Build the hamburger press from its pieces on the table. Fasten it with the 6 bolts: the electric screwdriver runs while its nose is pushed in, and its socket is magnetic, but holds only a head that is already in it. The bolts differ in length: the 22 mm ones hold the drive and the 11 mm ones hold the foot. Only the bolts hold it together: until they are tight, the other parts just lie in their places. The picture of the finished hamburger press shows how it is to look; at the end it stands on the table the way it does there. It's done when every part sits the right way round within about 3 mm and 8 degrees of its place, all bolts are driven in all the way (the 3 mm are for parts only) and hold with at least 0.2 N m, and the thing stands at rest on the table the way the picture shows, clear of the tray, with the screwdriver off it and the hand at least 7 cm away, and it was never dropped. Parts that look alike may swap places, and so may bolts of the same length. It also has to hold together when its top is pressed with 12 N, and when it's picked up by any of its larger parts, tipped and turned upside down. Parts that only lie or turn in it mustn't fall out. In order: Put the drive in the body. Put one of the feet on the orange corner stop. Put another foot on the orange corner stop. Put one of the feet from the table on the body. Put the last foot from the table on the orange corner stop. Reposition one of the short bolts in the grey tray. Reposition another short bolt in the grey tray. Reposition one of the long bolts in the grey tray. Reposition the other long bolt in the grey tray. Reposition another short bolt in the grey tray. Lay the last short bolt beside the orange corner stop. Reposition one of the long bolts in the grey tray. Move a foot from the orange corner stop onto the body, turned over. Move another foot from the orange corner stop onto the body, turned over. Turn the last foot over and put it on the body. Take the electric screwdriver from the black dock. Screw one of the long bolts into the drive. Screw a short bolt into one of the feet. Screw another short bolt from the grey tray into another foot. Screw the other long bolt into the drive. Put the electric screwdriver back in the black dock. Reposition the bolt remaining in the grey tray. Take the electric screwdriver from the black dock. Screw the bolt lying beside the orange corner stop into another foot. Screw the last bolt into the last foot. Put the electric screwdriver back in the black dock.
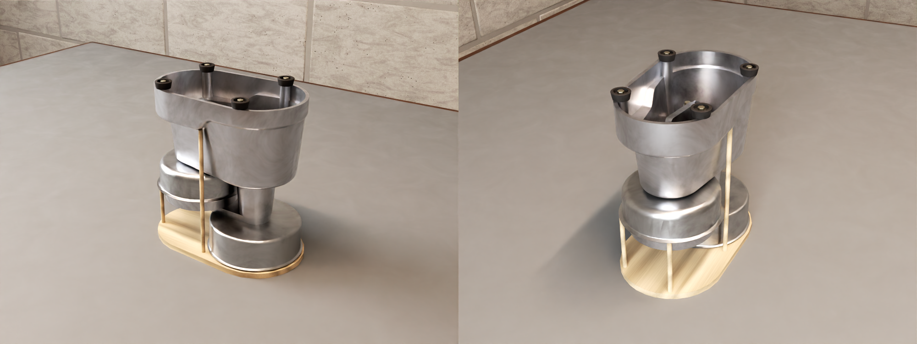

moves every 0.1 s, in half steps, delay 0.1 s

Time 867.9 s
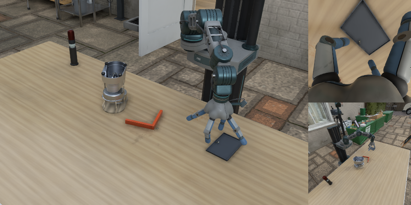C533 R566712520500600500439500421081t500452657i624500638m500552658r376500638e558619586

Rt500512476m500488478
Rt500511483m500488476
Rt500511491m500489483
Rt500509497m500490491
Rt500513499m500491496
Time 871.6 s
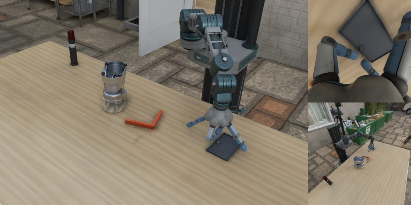C533 R567721521500600500442500419015t500483627i624500638m500517627r376500638e558624586

R507514496
R513522495
R512524497
R506522501
R502522502
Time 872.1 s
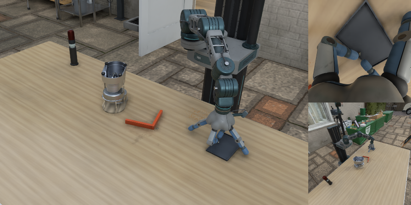C533 R570725521500600500442500419015t500483627i624500638m500517627r376500638e560627584

R502520502
R500518502
R500516502
R500516502502500500500t500503500m500496500
Rt500505500m500495500
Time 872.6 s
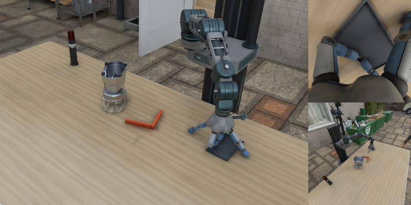C533 R570728521500600499442499419015t500483627i626500636m500517627r373500635e560628583

Rt500505500m500495500
Rt500505500m500495500
Rt500505500m500495500
Rt500505500m500495500
Rt500498500m500502500r502500502
